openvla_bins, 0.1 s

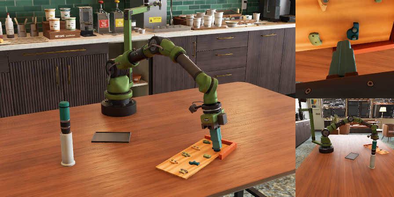R 249 165 1357, 18 97 18, 59 -25 77, 0. Camera 605, 0 -95 -30

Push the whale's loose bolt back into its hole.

128 129 129 128 128 128 1
